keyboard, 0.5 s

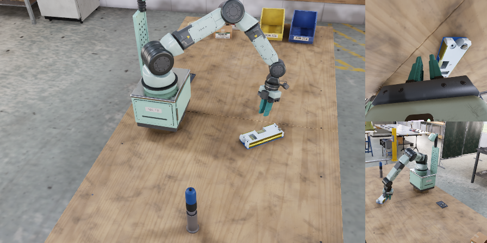R 329 1116 1362, -21 95 -23, 61 -5 -79, 20. Camera 1183, -3 65 76, 100 5 0

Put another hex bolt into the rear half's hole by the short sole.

> a57 f2 w95 k3 q16 l1
